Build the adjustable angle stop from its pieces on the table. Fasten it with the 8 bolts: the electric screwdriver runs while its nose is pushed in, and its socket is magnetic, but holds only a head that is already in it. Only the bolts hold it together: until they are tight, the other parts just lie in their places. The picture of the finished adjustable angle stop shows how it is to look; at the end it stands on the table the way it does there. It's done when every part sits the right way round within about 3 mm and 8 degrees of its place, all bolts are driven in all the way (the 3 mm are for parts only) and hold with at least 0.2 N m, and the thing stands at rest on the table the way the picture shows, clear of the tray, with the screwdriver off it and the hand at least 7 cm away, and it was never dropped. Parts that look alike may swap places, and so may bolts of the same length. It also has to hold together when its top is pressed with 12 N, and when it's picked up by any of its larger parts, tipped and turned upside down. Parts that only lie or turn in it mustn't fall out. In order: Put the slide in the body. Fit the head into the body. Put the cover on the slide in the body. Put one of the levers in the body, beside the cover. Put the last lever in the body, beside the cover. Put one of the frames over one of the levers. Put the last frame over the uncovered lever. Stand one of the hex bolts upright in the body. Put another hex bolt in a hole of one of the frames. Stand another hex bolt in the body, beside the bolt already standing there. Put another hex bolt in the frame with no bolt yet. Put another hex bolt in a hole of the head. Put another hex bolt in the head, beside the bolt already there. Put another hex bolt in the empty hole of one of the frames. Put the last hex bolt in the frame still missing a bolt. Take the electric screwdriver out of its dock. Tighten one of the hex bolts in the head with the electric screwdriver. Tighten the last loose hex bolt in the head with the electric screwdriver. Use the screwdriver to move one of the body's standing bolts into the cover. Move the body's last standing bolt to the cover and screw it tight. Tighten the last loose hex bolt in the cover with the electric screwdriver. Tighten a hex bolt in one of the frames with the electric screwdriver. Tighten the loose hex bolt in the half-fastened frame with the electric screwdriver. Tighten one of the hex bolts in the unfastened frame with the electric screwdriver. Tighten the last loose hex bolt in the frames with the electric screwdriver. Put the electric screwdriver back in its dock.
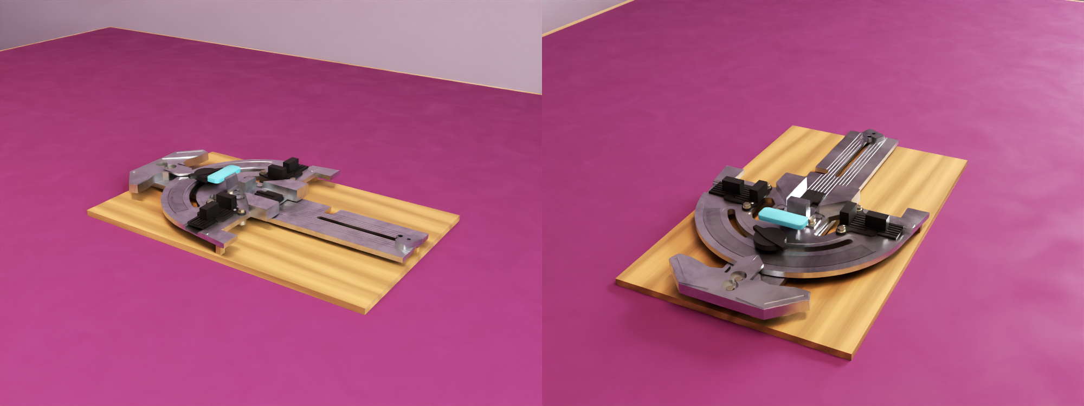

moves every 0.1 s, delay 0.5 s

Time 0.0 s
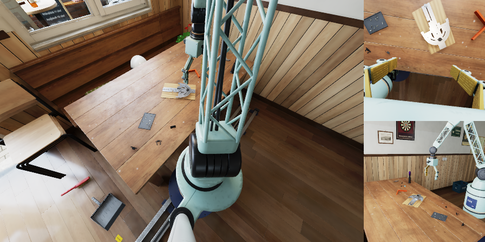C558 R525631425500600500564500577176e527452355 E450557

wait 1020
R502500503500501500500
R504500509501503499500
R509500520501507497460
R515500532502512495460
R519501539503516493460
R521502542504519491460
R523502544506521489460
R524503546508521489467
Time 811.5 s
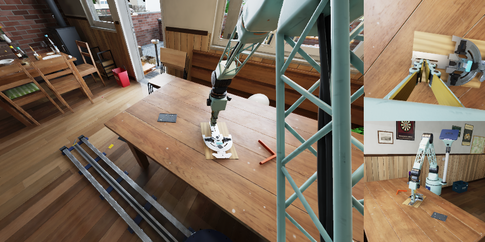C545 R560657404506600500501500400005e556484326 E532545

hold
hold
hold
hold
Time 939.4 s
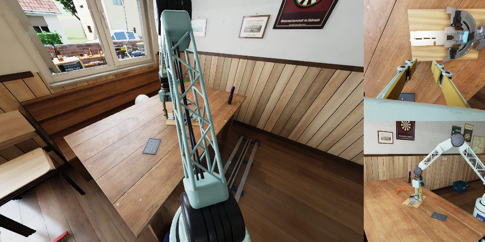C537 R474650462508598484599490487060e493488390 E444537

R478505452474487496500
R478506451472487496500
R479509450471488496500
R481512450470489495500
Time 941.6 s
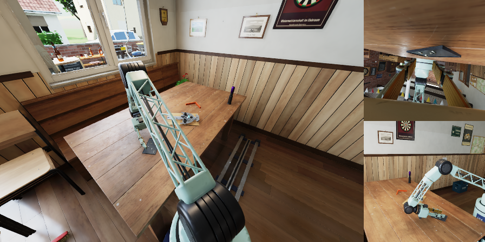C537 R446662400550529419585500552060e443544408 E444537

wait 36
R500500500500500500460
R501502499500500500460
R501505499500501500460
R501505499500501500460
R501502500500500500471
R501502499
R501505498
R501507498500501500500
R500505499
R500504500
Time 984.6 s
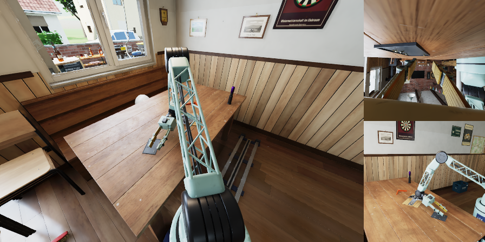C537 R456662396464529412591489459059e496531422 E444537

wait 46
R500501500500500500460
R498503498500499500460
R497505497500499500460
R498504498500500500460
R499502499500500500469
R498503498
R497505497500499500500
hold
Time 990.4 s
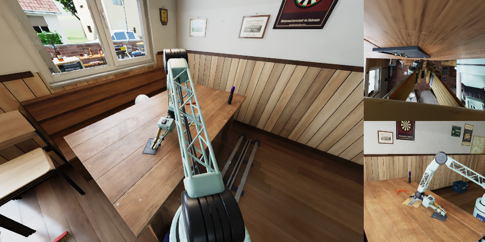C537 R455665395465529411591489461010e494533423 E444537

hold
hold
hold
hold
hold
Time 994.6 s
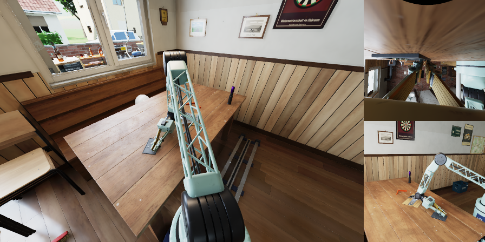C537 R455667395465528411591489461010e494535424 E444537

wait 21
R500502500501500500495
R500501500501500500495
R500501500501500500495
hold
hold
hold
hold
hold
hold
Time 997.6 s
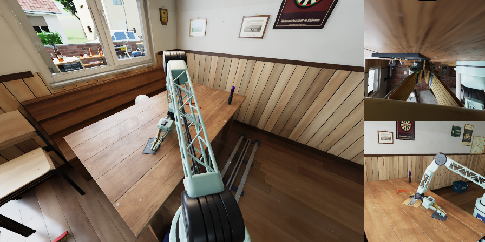C537 R455667395465529411591490461006e494535424 E444537

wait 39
R500500500
R499495500
R500487502501500499500
R507477509505502493500
R516472517510504488500
R524474527513506484500
R528483535513508481500
R531486540512509481500
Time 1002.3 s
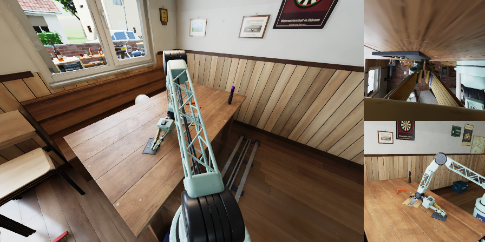C537 R455664395465531411591488460006e494532422 E444537

R532488542512510481500
R533491543512511481500
R533494542512512482500
R533496541512513483500
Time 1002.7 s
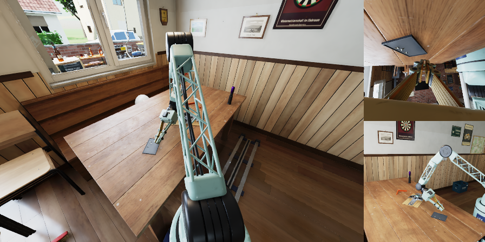C537 R464655406466551421583477449006e502511411 E444537

R532496539512514483500
R533496540512514484500
R535497541511514485500
R535498541511515485500
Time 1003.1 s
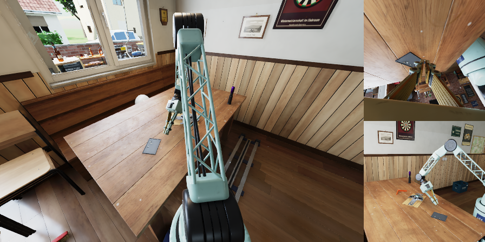C537 R478650425470572437564467431006e511498403 E444537

R534499540511516486500
R533500539511516486500
R534503540511516487500
R534503541511516488500
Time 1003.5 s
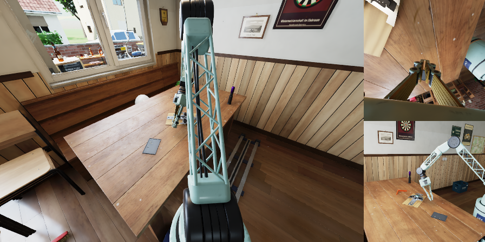C537 R493648442476586455540466415006e518492397 E444537

R534503541511516489500
R534505540511517490500
R535507539512517490500
R533510538511516491500
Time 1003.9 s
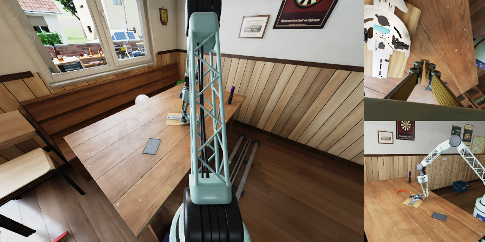C537 R510648462485595474508475403006e522489395 E444537

R530514535510515492500
R524516528508512494500
R516516520506509495500
R509515511505506496500
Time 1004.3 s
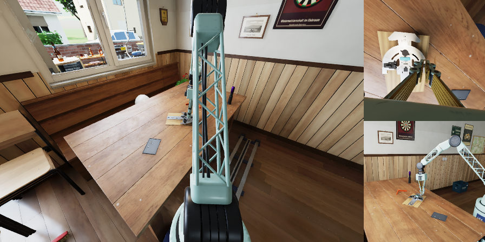C537 R523650477492599489483488402006e527490396 E444537

R504514505503503497500
R502509501
hold
hold
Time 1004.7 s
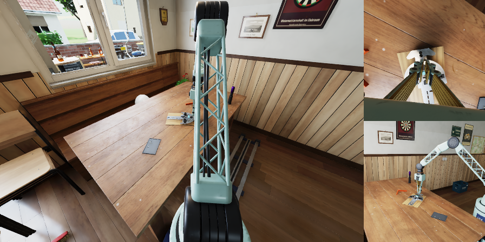C537 R534655489498600499465498406006e530495400 E444537

hold
hold
hold
hold
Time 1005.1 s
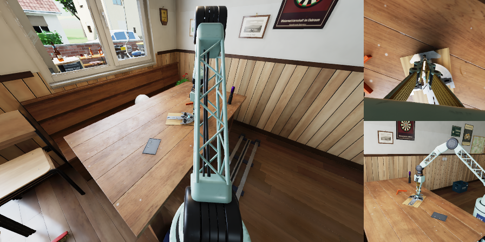C537 R535659491501600501462501407006e530496402 E444537

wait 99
R499502499501501500500
R499503499
hold
hold
hold
hold
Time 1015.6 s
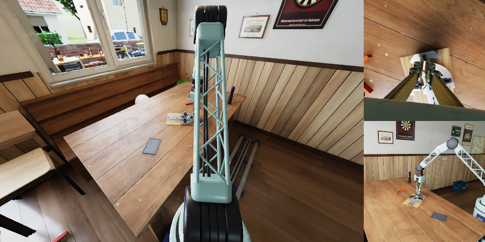C537 R535660491501600502462502408006e529496401 E444537

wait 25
R500502500
R500503500
hold
R500501500
R500502500
hold
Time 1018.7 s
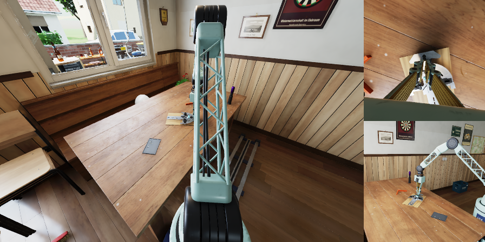C537 R535660490501600502461503408006e529496401 E444537

hold
hold
hold
hold
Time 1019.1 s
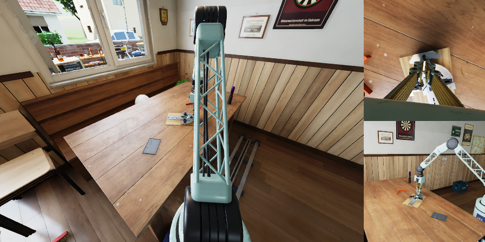C537 R535661490501600502461503408006e529497402 E444537

hold
hold
hold
hold
R500501500500500500505
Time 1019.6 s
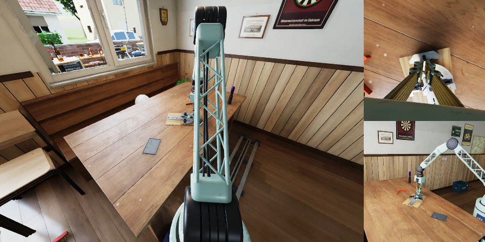C537 R535661490501600502461503408006e529497402 E444537

hold
hold
hold
hold
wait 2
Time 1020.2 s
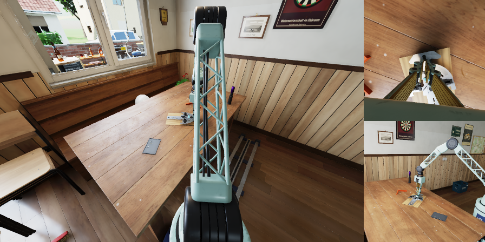C537 R535662490501600502461503408010e529497402 E444537

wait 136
R500499500
R500495500
R500491500501501502500
R501493499503502506500
R503497499504503510503
R504499498505504513500
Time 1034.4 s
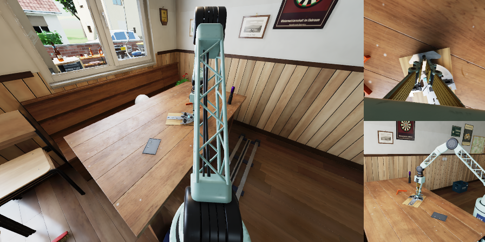C537 R535662490501600502461503408011e529497402 E444537

R505499499507505514500
R505499498507505515500
R505499498507504516500
R506499498507504516500
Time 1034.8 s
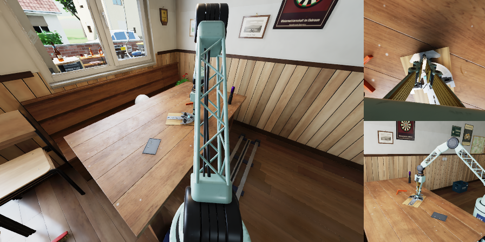C537 R535659490496600505459503409011e533494399 E444537

R506499498507505515500
R505500498507505514500
R504500498506504513500
R503500499504502510500
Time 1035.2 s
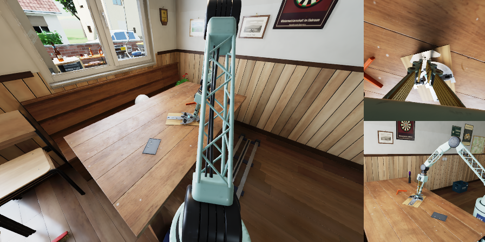C537 R537658489475595516452503412014e544492396 E444537

R502500500503501506500
R501500500501501503500
hold
R500500500500500501500
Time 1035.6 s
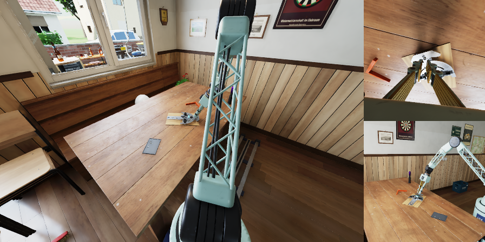C537 R538658489459587527446501416014e554492394 E444537

hold
hold
hold
hold
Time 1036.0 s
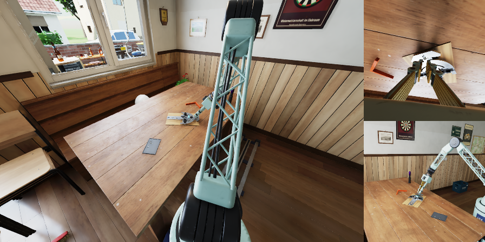C537 R539658489455584530445500417014e557493394 E444537

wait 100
R500501499500501499500
hold
R500501500500502499500
R501502500
hold
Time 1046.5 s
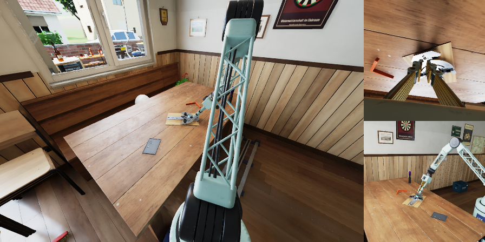C537 R539658489454584530445500417014e557494394 E444537

hold
hold
hold
hold
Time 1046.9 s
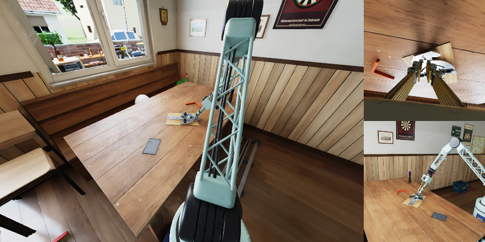C537 R539659488456584531443500418014e557493394 E444537

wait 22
R500500500500500500497
R500501500
R500503500
R500504500
R500504500
R500504500
R500503500
hold
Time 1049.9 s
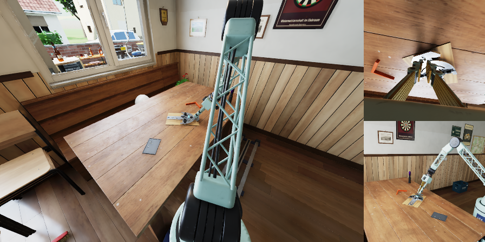C537 R539659488456584531443500418011e557493394 E444537

hold
hold
hold
hold
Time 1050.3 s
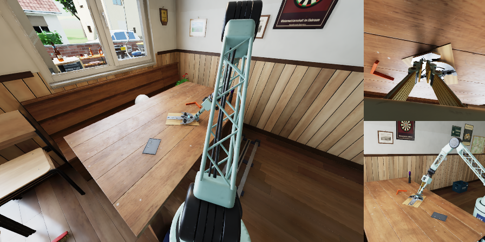C537 R539661488456584531443500418011e557494395 E444537

hold
hold
hold
hold
hold
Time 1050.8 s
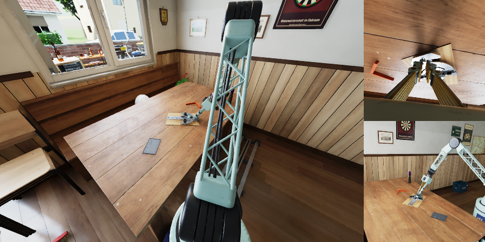C537 R539661488456584531443500418011e557494395 E444537

hold
hold
hold
hold
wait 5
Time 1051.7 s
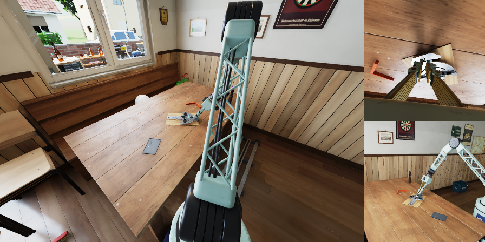C537 R539661488456584531443500418011e557494395 E444537

hold
hold
hold
hold
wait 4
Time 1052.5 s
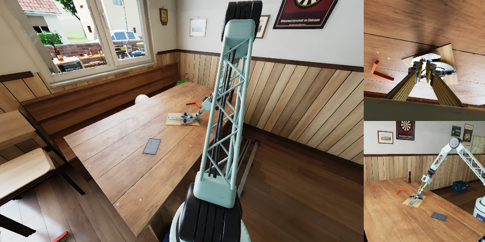C537 R539661488456584531443500418011e557494395 E444537

hold
hold
hold
hold
hold
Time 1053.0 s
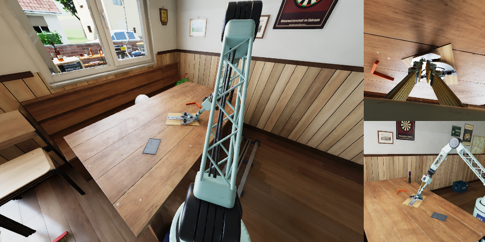C537 R539661488456584531443500418011e557494395 E444537

hold
hold
hold
hold
hold
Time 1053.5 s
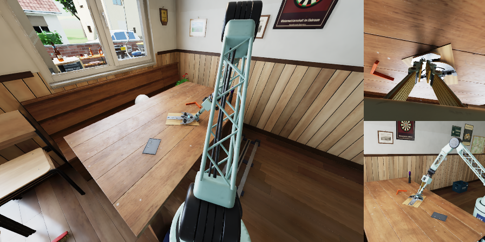C537 R539661488456584531443500418011e557494395 E444537

hold
hold
hold
hold
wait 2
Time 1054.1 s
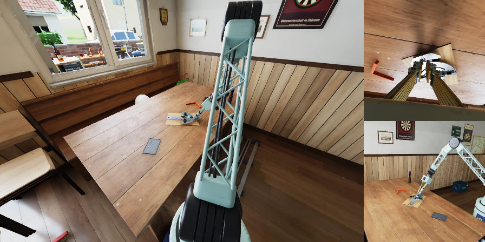C537 R539661488456584531443500418011e557494395 E444537

hold
hold
hold
hold
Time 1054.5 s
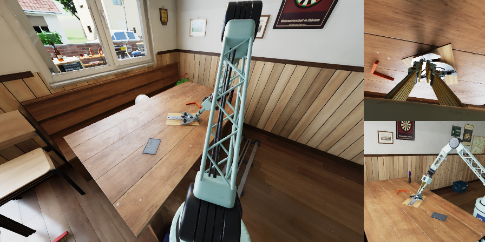C537 R539661488456584531443500418011e557494395 E444537

hold
hold
hold
hold
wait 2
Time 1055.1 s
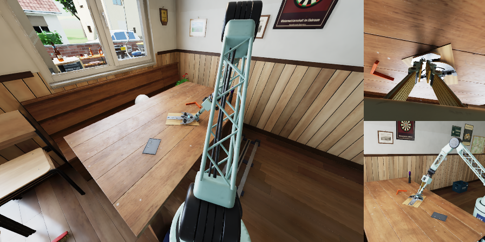C537 R539661488456584531443500418011e557494395 E444537

hold
hold
hold
hold
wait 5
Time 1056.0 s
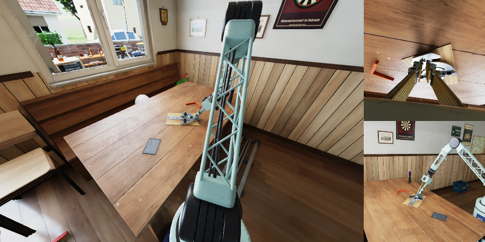C537 R539661488456584531443500418011e557494395 E444537

hold
hold
hold
hold
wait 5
